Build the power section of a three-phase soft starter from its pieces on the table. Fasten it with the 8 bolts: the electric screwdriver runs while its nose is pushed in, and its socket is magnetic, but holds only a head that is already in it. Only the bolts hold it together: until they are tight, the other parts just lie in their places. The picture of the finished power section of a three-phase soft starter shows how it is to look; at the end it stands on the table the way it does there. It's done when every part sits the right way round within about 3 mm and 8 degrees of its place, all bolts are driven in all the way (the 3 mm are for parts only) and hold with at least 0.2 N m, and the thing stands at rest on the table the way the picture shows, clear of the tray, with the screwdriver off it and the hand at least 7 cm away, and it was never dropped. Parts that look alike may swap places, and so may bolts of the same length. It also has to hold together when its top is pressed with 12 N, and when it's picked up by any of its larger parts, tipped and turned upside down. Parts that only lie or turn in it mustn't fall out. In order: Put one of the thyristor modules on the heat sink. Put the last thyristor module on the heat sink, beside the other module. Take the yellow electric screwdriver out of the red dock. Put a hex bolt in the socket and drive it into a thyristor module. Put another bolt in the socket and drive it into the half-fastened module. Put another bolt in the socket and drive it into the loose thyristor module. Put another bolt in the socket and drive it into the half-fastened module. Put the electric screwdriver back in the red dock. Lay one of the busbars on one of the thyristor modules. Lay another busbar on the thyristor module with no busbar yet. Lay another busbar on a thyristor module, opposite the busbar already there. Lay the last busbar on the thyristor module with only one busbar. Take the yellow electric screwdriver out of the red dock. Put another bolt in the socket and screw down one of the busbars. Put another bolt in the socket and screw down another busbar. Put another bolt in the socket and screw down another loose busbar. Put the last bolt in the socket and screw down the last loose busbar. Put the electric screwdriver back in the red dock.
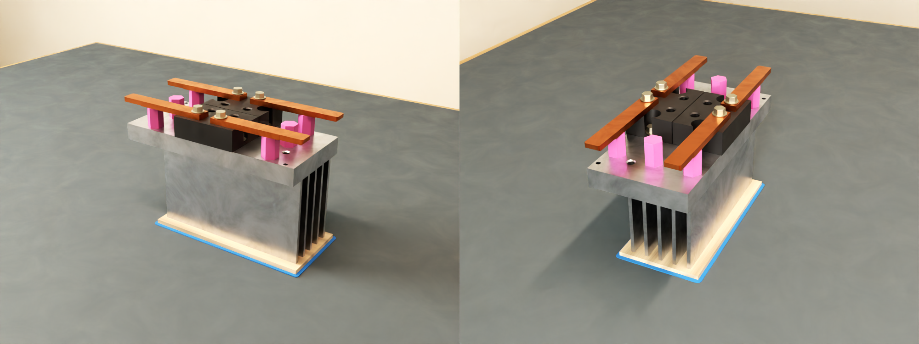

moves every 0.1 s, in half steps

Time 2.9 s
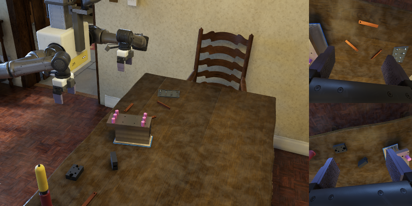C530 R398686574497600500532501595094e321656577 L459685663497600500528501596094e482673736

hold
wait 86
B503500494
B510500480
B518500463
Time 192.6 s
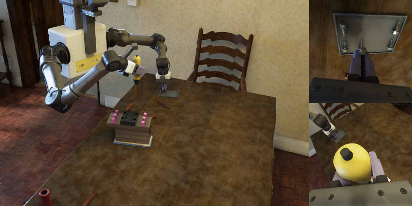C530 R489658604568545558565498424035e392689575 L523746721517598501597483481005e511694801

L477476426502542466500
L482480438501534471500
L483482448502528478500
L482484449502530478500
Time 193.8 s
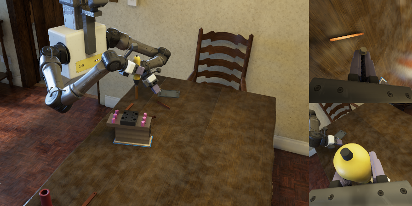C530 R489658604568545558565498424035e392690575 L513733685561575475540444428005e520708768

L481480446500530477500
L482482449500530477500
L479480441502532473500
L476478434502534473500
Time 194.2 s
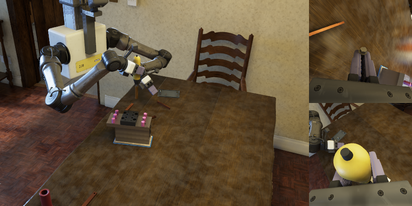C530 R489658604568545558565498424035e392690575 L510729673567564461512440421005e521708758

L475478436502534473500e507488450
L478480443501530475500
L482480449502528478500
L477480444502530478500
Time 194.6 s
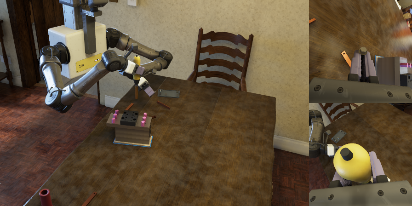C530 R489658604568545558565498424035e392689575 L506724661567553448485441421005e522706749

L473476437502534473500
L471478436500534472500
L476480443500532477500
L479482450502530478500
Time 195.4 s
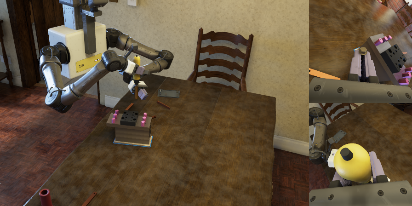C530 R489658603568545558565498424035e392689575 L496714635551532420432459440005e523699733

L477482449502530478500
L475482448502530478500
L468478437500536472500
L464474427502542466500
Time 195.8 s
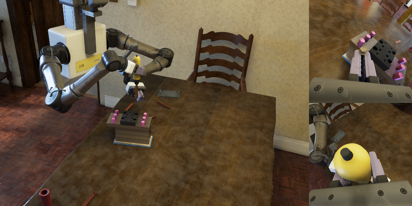C530 R489658604568545558565498424035e392690575 L490710622537524410413474458005e523693726

L463472422503544464500
L470476426501538471500
L480484432501528479500
L492490444502516489500
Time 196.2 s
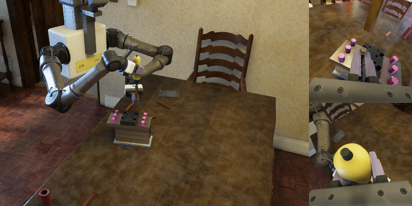C530 R489658604568545558565498424035e392690575 L484705606518520404402492480005e521685717

L502496454
L504498470
hold
L501500498
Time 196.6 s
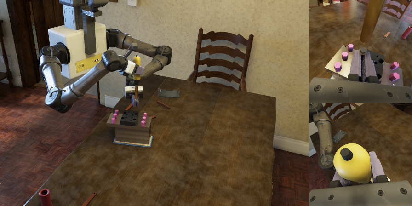C530 R489658604568545558565498424035e392690575 L485705601517521404402493481005e520684712

hold
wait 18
L501498498
L502494492
L504488486
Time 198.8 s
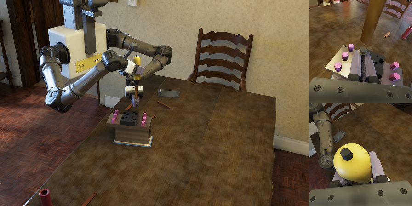C530 R489658604568545558565498424035e392690575 L485705601517521404402493481005e520683712

L503486488
L501486494
L501492498
hold
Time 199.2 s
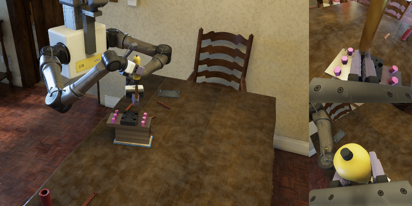C530 R489658604568545558565498424035e392690575 L485702599517521404402493481005e519682711

hold
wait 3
L500496500
L500494500
L501492498
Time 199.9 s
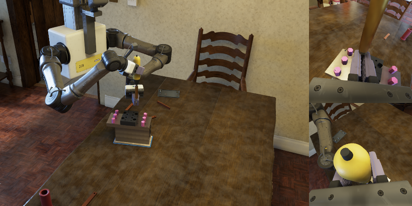C530 R489658604568545558565498424035e392690575 L485702599517521404402493481005e519681711

L501492498
L501492498
L500492500
L500492500
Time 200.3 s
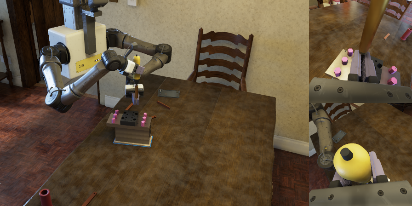C530 R489657603568545558565498424035e392689575 L485701599517521404402493481005e519680710

hold
L501492498
L501492498
L500492500
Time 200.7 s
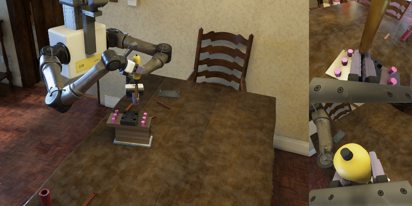C530 R489657603568545558565498424035e392689575 L485700599517521404402493481005e519680710

L500492500
hold
L500498500
L500502500
L500506500
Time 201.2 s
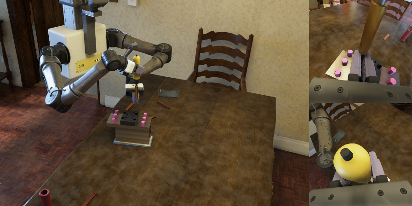C530 R489657603568545558565498424035e392689575 L485700599517521404402493481005e519680710

hold
hold
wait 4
L501502498500500500514
L501502498500500500510
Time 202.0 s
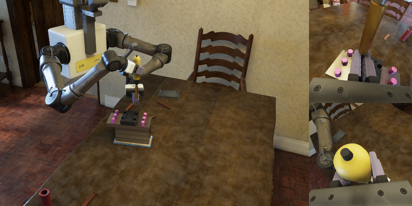C530 R489658603568545558565498424035e392689575 L485701599517521404402493481005e519680711

hold
hold
hold
hold
L500500504
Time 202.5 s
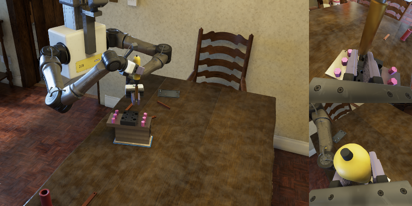C530 R489658604568545558565498424035e392690575 L485701599517521404402493481015e519681710

L497500517
R500500500 L495500532504500500500
R500512500 L490500548512500503500
R500526500 L489498557521500503500
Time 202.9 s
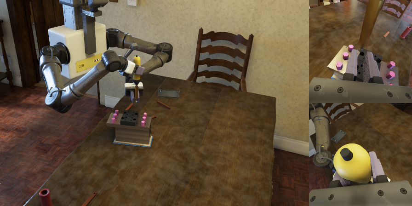C530 R489658604568545558565498424035e392690575 L484701605517524405402493480015e521679714

R500540500 L487498560528500503500
R500548500 L488498556530500504500
R500550500 L489498545526500504500
R498550499 L492498533520500502500
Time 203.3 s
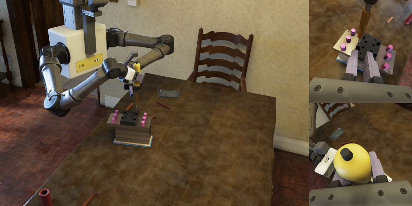C530 R489667604568545558565498424035e389696575 L482701615516541410402494479015e523667718

R498540499 L497498517511500502500
R498528499
R500514500
hold
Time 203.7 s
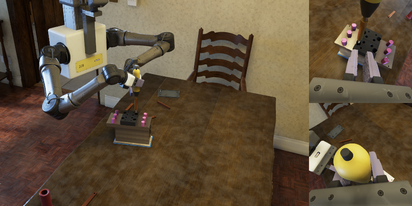C530 R489674604568545558565498424035e387700576 L481701618516546413402494479015e523664719

hold
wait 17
R499500497
R499504497
R501512498
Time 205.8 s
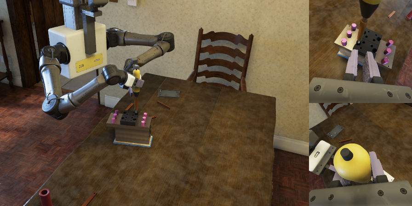C530 R489675603568545558565498424035e387700576 L481701618516546413402494479015e523664719

R501520498
R501524498
R500522500
R500516500
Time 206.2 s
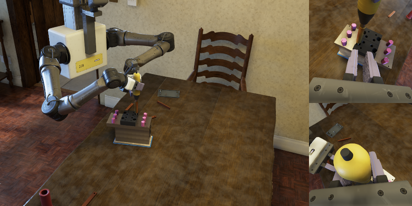C530 R489680603568545558565498424035e386703576 L481701618516546413402494479015e523664719

R500512500
R500506500
R500502500
hold
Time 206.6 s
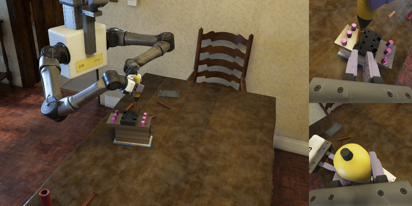C530 R489682604568545558565498424035e385704577 L481701618516546413402494479015e523664719

hold
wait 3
R500502500
R500508500
R501510498
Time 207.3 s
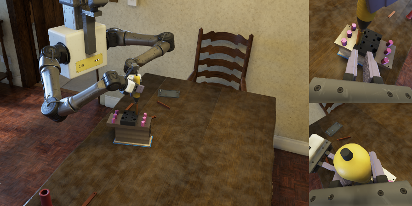C530 R489683604568545558565498424035e385704577 L481701618516546413402494479015e523664719

R501510498
R501508498
R498508499
R498506499
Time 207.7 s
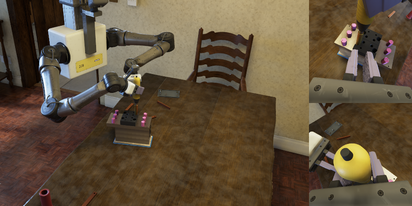C530 R489685603568545558565498424035e384705577 L481701618516546413402494479015e523664719

R500506500
R500508500
R500508500
R500508500
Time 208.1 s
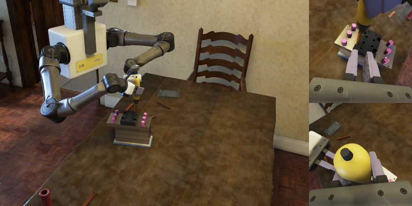C530 R489685603568544558565499424035e384706577 L481701617516546413402494479015e523664719

R500508500
R500510500
hold
hold
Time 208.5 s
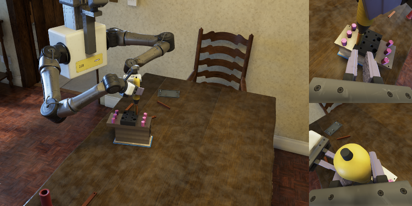C530 R489686603568544558565499424035e384706577 L481701617516546413402494479015e523664719

R502508501
R502510501
hold
R500510500
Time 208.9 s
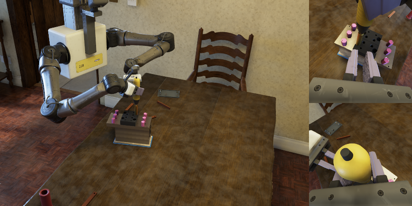C530 R489686603568544558565499424035e384706577 L481701617516546413402494479015e523664719

hold
R500510500
hold
R502510501
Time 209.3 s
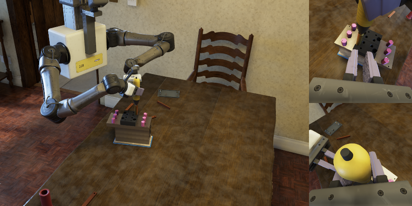C530 R489686603568544558565499424035e383706577 L481701617516546413402494479015e523664719

R502512501
hold
hold
R499512502
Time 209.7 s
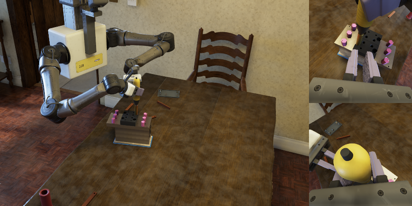C530 R489686603568544558565499424035e384706577 L481700617516546413402494479015e523664719

hold
R500514500
R502514501
hold
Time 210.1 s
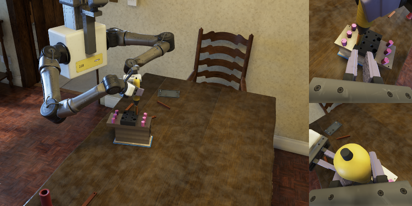C530 R489687603568544558565499424035e383707577 L481700617516546413402494479015e523664719

R501514503
hold
hold
hold
